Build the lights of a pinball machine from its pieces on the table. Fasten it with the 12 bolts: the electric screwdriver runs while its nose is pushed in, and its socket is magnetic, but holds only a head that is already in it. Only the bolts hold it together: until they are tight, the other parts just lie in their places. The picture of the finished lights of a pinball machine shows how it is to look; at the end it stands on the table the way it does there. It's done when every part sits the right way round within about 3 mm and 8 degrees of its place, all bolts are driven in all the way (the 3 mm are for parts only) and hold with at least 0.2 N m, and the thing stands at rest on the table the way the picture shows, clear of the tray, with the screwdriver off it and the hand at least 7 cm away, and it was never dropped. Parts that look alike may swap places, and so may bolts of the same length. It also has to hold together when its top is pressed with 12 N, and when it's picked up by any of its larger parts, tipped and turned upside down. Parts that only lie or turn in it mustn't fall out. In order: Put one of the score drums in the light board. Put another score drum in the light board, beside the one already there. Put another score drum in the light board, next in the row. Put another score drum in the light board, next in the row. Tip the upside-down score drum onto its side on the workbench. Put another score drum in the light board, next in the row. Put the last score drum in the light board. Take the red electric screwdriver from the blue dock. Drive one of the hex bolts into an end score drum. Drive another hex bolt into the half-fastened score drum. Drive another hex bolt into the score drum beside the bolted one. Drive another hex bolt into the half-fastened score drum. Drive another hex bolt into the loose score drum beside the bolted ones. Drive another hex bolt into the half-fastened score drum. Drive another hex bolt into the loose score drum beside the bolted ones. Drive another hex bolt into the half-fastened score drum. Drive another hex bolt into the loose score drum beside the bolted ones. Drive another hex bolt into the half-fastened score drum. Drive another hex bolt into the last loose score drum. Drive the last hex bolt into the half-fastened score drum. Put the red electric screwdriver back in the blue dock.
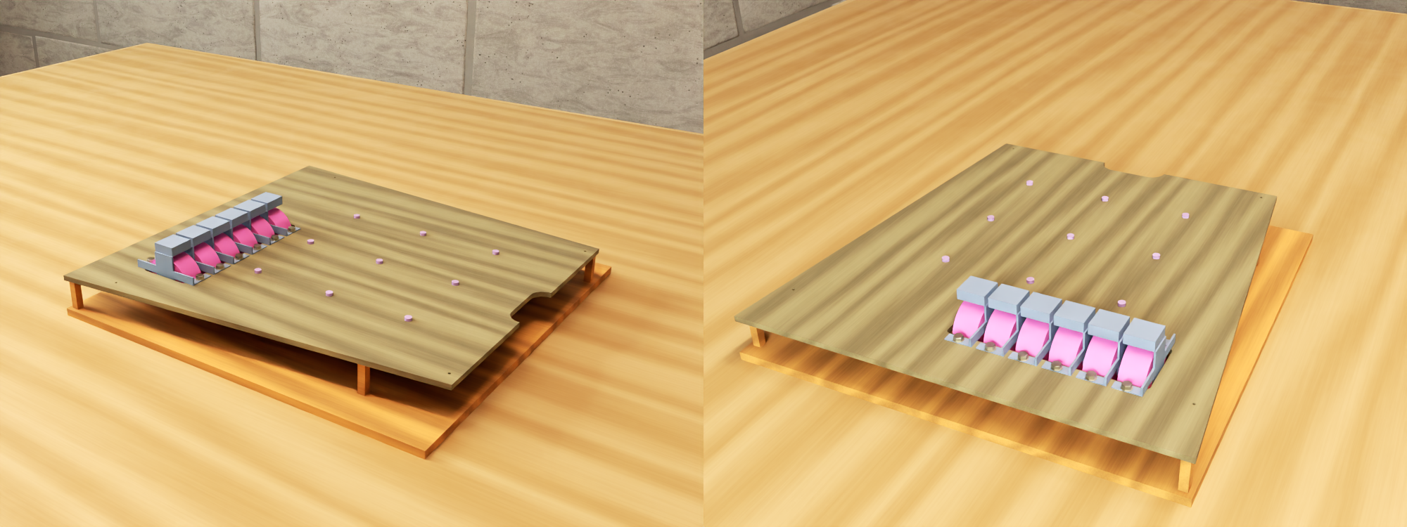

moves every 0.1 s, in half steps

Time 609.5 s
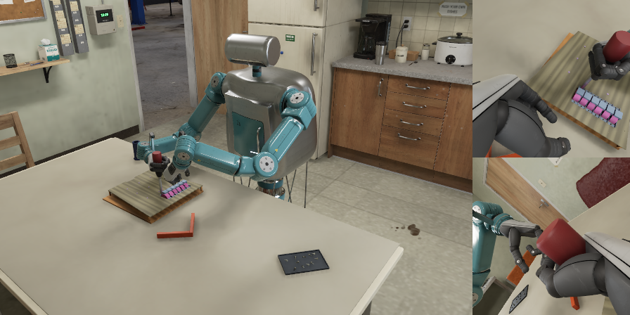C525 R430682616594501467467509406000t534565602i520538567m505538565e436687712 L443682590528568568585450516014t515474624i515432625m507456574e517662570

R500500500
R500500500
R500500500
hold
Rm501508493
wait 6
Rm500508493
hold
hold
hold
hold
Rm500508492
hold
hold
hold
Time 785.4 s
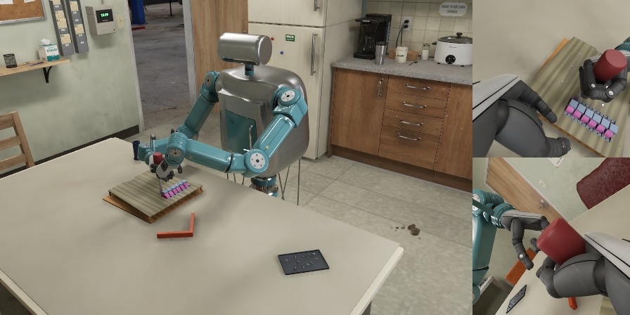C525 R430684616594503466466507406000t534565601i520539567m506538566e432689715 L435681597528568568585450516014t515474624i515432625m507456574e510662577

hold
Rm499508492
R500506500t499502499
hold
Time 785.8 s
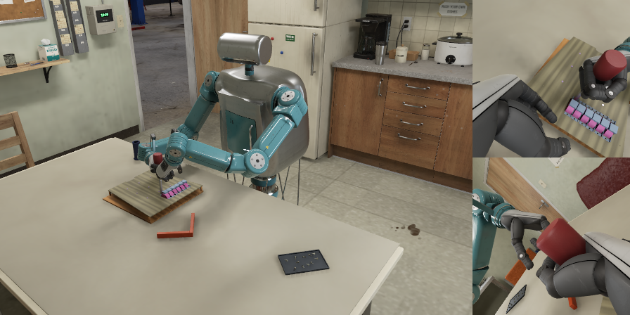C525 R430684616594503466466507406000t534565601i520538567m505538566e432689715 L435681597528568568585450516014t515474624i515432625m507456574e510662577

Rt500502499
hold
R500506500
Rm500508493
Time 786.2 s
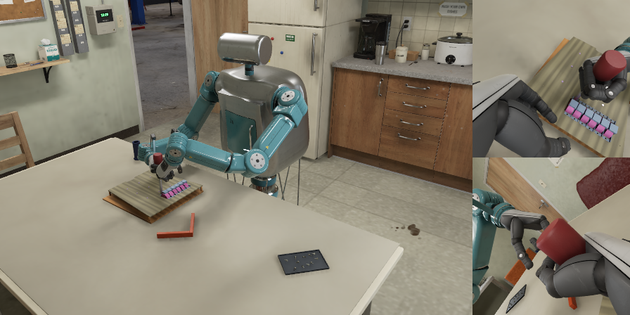C525 R430684616594503466466507406000t534565602i520538567m505538566e432689715 L435681597528568568585450516014t515474624i515432625m507456574e510662577

R500506500
R500508500m501508493
Rt499503499
hold
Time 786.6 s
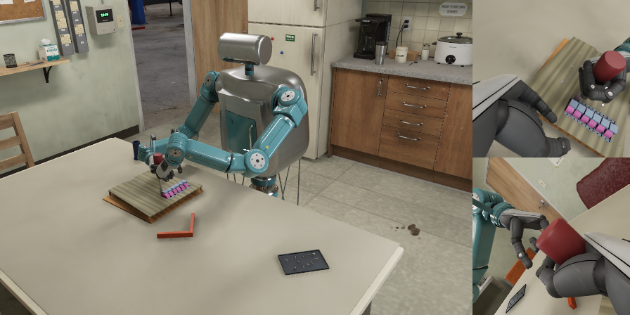C525 R430685616594503466466507406000t535565602i520539567m506538566e433689715 L435681597528568568585450516014t515474624i515432625m507456574e510662577

hold
R500506500
R500506498
hold
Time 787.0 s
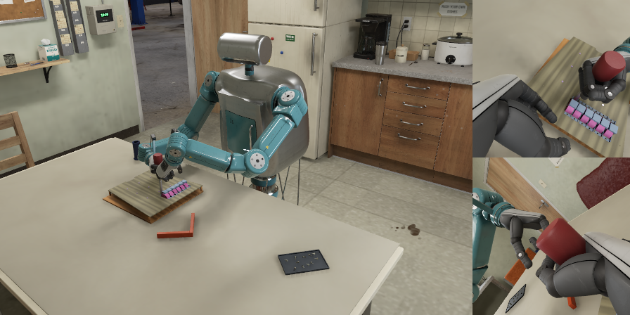C525 R430685616594503466466507406000t535565602i520539567m506538566e433689715 L435681597528568568585450516014t515474624i515432625m507456574e510662577

R500508500
R500508500
Rt499503498
hold
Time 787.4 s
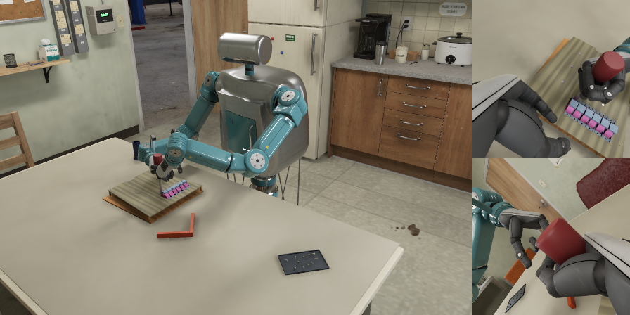C525 R430685616594503466466507406000t535565602i520539567m506538566e433689715 L435681597528568568585450516014t515474624i515432625m507456574e510662577

hold
Rt499503497
Rm499508493
hold
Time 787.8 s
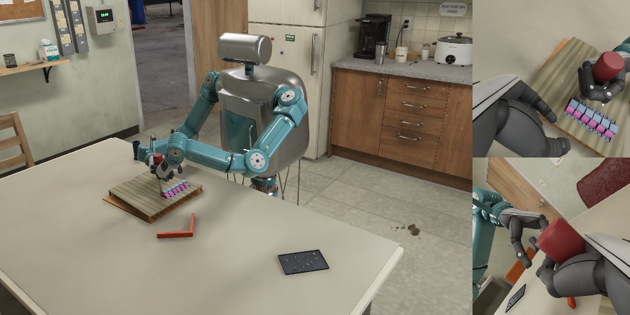C525 R430685616594503466466507406000t534566601i520538567m506538566e432689715 L435681597528568568585450516014t515474624i515432625m507456574e510662577

hold
hold
Rt500502499
hold
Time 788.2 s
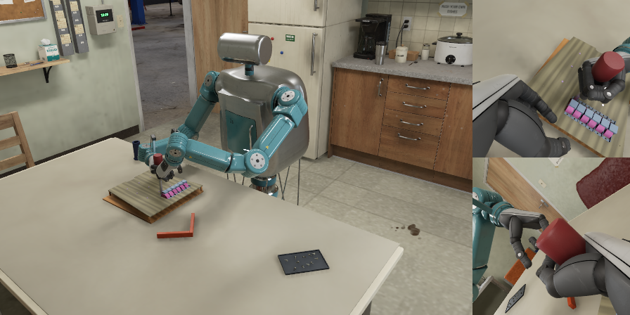C525 R430685616594503466466507406000t534566601i520538567m505538566e433689715 L435681597528568568585450516014t515474624i515432625m507456574e510662577

hold
Rm500508493
hold
hold
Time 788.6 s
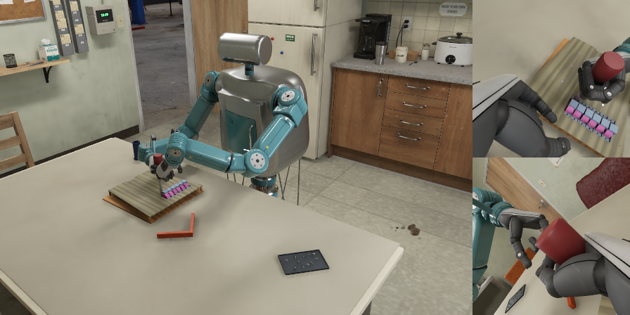C525 R430685616594503466466507406000t535565601i520538567m505538566e433689715 L435681597528568568585450516014t515474624i515432625m507456574e510662577

hold
Rt499502499
Rm501508493
hold
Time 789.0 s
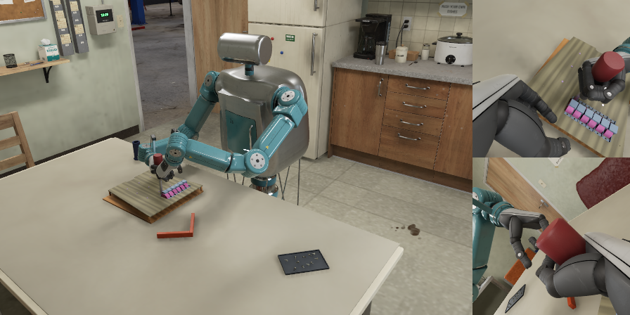C525 R430685616594503466466507406000t535565602i520538567m505538566e433689715 L435681597528568568585450516014t515474624i515432625m507456574e510662577

hold
hold
hold
hold
hold
Rm499508492
hold
hold
hold
Rm500508493
hold
hold
Rt499502499
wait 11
Ri501509491
Rm501508493
hold
hold
hold
hold
Rm500508493
hold
hold
Rt500503499
Rm499508492
Ri501508490
hold
Rt499503498
R500504500
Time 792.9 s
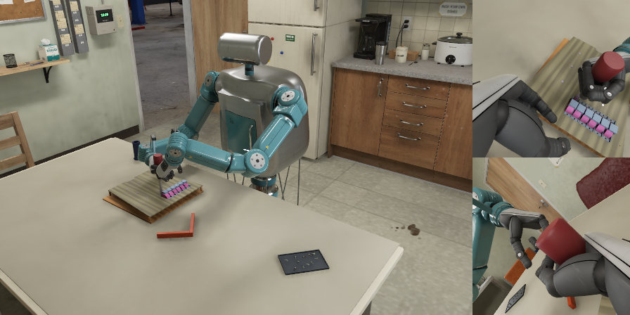C525 R430685616594503466466507406000t535565603i520539567m505538566e433689715 L435681597528568568585450516014t515474624i515432625m507456574e510662577

R500494500
R500480500
R502456500
R499432508498498498500
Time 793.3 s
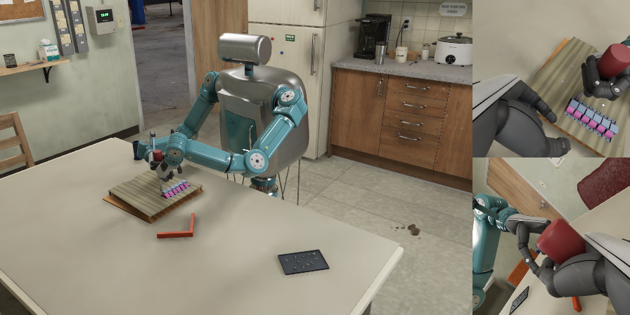C525 R431679616594502466466508406000t535565602i520539567m505538566e432689716 L435682597528568568585450516014t515474624i515432625m507456574e510662577

R488436535500496500500t499503497
R475450559500492500500m501508493
R469470578500490500500
R469484582500490500500
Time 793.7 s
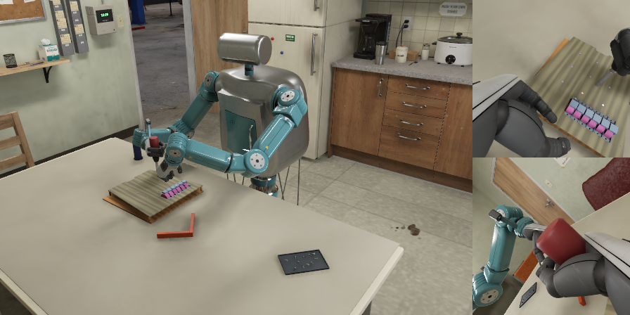C525 R426670630596502471471508405000t535566601i520539567m506538566e427686723 L435681597528568568585450516014t515474624i515432625m507456574e510662577

R476490571500490500500
R482492552498492500500
R491496528
Rt499502499
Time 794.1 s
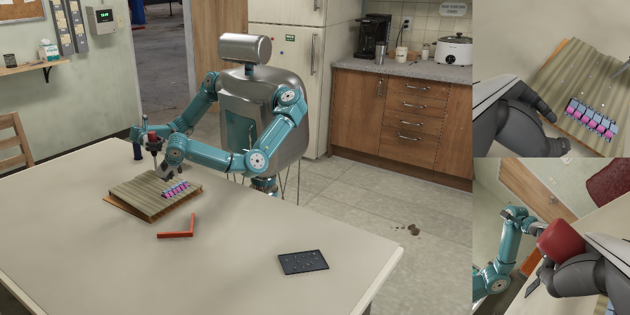C525 R423669639597501475475507403000t534566601i520539567m506538566e426684729 L435682597528568568585450516014t515474624i515432625m507456574e510662577

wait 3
R500498500
Rm500508492
R500500500500500502500
R500500500 B500506504
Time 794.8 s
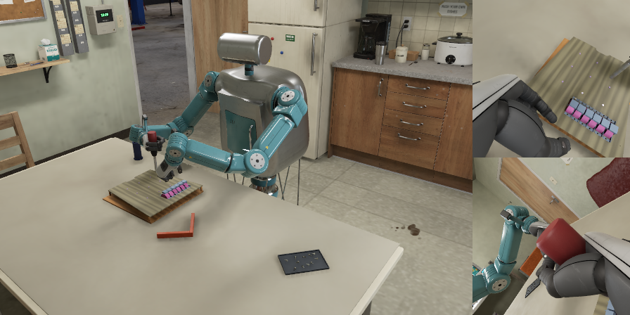C525 R423669639597501475475507403000t534565602i520539567m506538566e426684729 L435682597528568568585450516014t515474624i515432625m507456574e510662577

B499517510
B498530518
B497542525
B497551530
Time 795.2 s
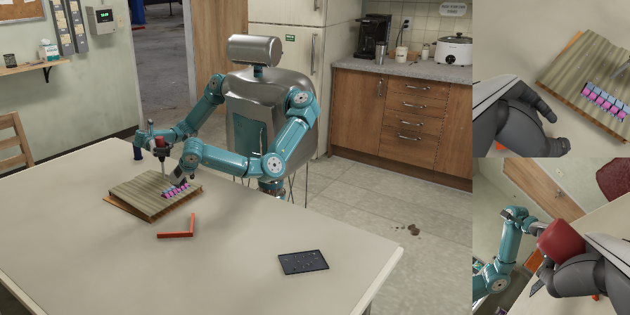C525 R436669622598501481481507402000t534565602i520539567m506538566e432684716 L451682581523568570584450521014t515474624i515432625m507456574e524662568

B496557534
B495561537
B495562537
Ri502508490 B495559535
